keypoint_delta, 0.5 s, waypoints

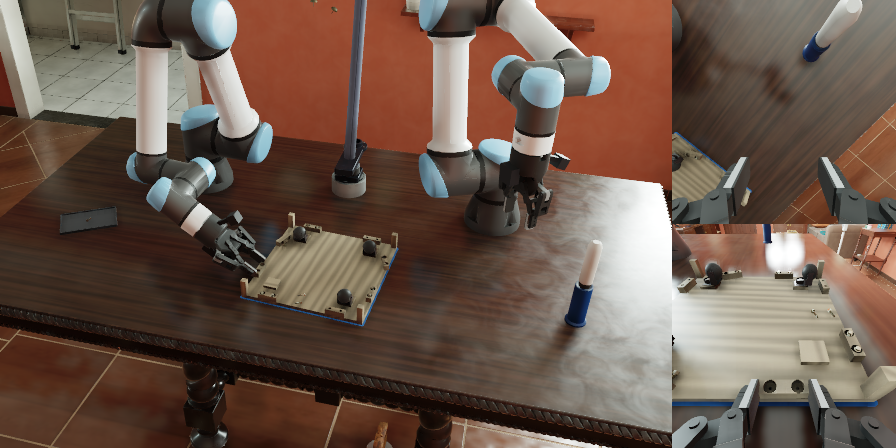R -200 1040 1368, 79 55 -27, -32 -1 -95, 46. L 380 779 1198, 0 100 1, 43 1 -90, 63. Camera 1075, 0 56 83, 100 -1 0

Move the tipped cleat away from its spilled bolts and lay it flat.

R500500500505500514495500486 L500500500
